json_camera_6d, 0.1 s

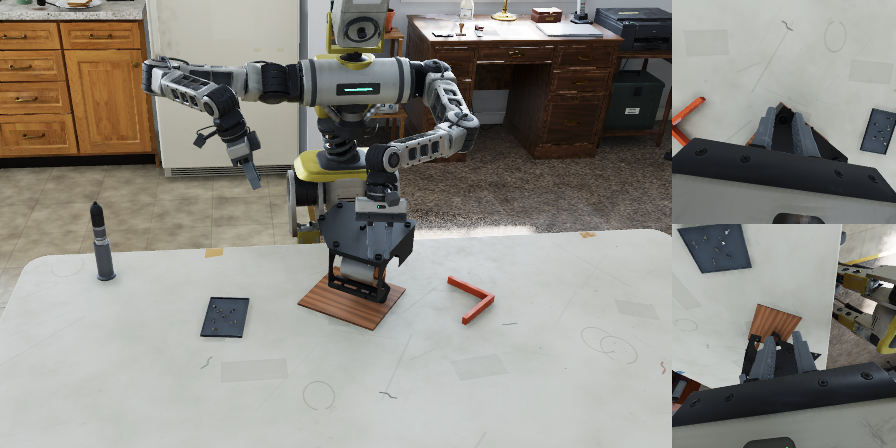R -190 -102 1669, 31 80 51, -13 -50 86, 24. L 95 64 1573, -3 98 17, -100 -3 0, 24. Base. Camera 1037, 3 -87 -49
{"right": {"position": [-0.190, -0.102, 1.669], "rotation": [-0.941, 0.333, 0.053, -0.128, -0.498, 0.858], "gripper": 0.024}, "left": {"position": [0.095, 0.064, 1.573], "rotation": [-0.009, 0.174, -0.985, -0.999, -0.034, 0.003], "gripper": 0.024}, "base": [0.000, 0.000, 0.000]}

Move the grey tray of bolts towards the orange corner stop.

{"right": {"position": [-0.190, -0.101, 1.669], "rotation": [-0.943, 0.329, 0.054, -0.124, -0.496, 0.859], "gripper": 0.024}, "left": {"position": [0.095, 0.063, 1.573], "rotation": [-0.009, 0.173, -0.985, -0.999, -0.034, 0.003], "gripper": 0.030}, "base": [0.000, 0.000, 0.000]}
